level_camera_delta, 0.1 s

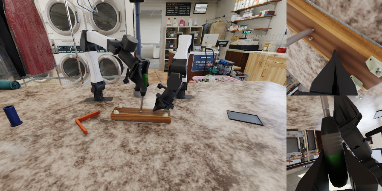R 4 212 591, 66 56 -50, 60 0 80, 33. L 54 346 590, -55 82 -14, 83 56 2, 0. Camera 1167, 0 41 91, 100 1 0

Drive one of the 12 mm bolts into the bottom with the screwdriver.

R498500501499501498490 L500500500500500500500
